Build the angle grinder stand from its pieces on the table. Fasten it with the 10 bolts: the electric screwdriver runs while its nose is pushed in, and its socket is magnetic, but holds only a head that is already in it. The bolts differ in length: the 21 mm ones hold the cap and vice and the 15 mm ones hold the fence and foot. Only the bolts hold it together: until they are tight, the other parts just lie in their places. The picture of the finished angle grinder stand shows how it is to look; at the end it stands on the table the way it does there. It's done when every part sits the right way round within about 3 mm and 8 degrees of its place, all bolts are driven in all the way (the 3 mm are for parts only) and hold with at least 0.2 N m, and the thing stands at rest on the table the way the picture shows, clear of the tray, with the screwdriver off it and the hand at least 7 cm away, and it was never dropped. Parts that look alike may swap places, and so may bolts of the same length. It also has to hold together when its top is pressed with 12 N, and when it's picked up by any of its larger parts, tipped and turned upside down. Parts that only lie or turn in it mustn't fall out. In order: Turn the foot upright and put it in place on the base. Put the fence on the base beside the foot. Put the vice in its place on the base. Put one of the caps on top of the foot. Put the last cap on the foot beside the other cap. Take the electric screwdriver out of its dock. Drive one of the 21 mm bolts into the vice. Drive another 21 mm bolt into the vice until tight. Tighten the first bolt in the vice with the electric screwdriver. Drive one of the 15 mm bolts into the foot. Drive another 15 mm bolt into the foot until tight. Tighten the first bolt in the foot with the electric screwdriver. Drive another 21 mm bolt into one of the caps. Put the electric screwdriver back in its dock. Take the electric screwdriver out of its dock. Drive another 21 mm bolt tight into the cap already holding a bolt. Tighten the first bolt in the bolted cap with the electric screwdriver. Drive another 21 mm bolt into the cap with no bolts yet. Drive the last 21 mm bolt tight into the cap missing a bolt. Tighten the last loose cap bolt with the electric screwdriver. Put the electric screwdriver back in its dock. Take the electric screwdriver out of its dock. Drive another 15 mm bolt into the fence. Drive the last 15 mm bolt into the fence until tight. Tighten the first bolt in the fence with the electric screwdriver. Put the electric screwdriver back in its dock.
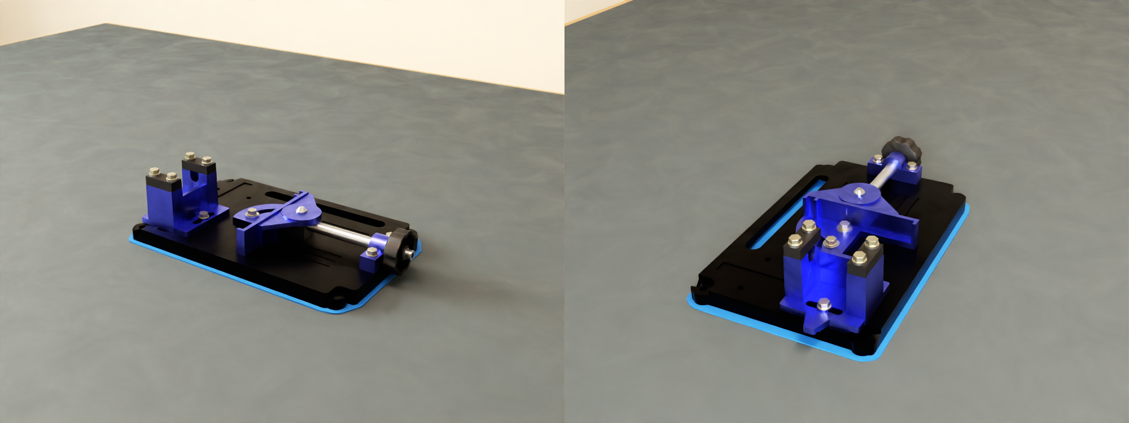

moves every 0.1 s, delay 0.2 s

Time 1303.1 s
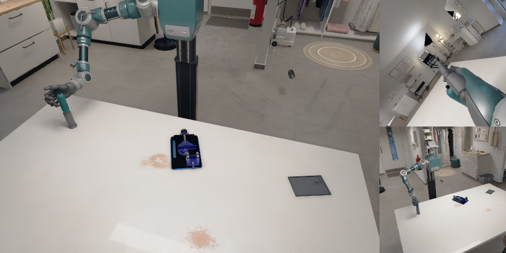C541 R348670490532503405405501469000t565595579i523580605m504584611r487578605l468569591e363613599

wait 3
R501499501
Ri500499500
Rt499497504i500492497m500494499r500499500
Rt494488513i499472485m500475489r500489496l501494499
Rt483478519i498466469m501461470r502467479l504480490
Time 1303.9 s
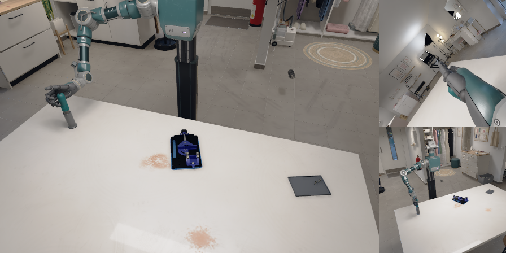C541 R348670489532503405405501468000t565595580i523579605m504584611r487578605l468569591e363613598

Rt474476517i496474465m501465462r503464465l507472477
Rt479484509i498489477m501483469r503474463l506476469
Rt488492504r501491476l505487474
Rt494498501i500501496r501498484l505497479
Rt495497500i500501495m500500494r500500484l504499477
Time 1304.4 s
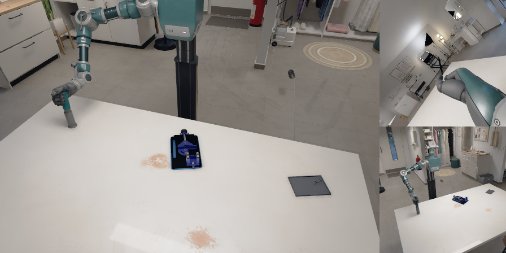C541 R348669489532502405405500468000t540570601i521542569m505541573r490540574l473542575e363613598

Rt496498500m500500493r500501483l504500475
R501501499t496497499i500501495r500501482l503502474
R499500492t499499498i500501494m500500493r500502481l503503474
R499498489t499501497m500500492r500504480l502505473
R500494493t499500499i500502493m500501491r500505480l502506473
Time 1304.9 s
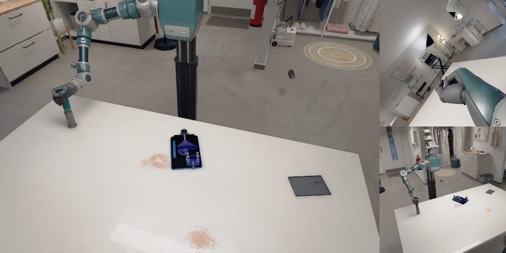C541 R348669488532502405405499468000t533563603i521541567m506539571r490536571l476536572e363613597

R502488497t499500499i500502492m499501490r500506479l502507473
R502480499t500501499i500503492m499502489r499507478l502506474
R502473500
R502467499i500504492m500503488r499508480
R502463498i500504491m500503487r499508477l502507475
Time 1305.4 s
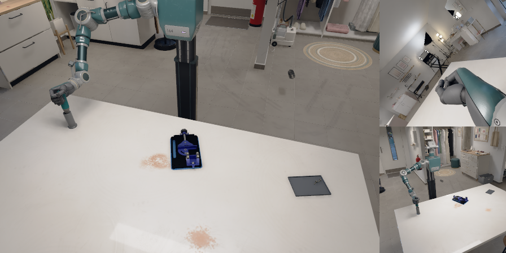C541 R347666486532504405405501468000t534563601i521540566m505538570r490534570l478532570e363611600

R502460498t500502500i500505491r499508479
R503460499m500504486r499508477
R504463499t500502500
R503468498t500503500i500506490r499508476
R502475498t500503500m499505486r499509477
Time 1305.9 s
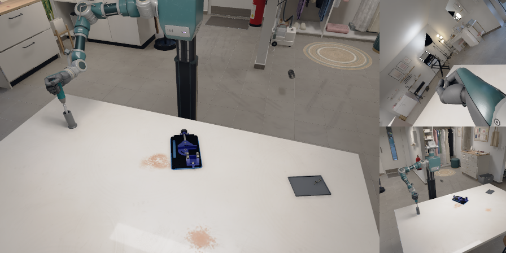C541 R347649486531505405405501469000t534564601i521540566m506538569r491534570l478532570e362604607

R501484500i500507490r499509477l502508475
R501491502t500503499m499504485l502508474
Rl502508475
Rt500504498l502508474
Rl502508475
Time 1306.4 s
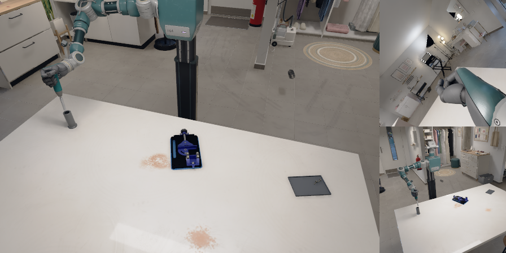C541 R347641486531503405405501469000t535564603i521540566m506538569r491533570l479532570e362602610

Rt499504498i499507490l502508474
Rl502508475
Rm499504484l501508474
R502498501501500500500l501508475
Rt499504497r499509476
Rr499509477
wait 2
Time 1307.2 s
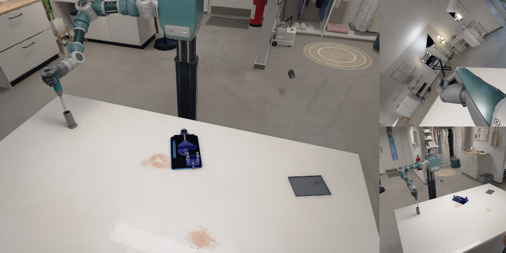C541 R347640486531502405405501469000t536565602i521540566m505537569r491533570l478531570e362602610

Rm498504484l500508475
Ri498507490r498509477
Rt498504497
Rl500508476
Rm499504483l500507475
Rl500508476
Rl500508475
Rr499509477l500508476
Rl500508475
Rl500508476
Rl500508475
Rl500508476
Rt499503498l500508475
hold
Rl500508476
hold
Rl500508475
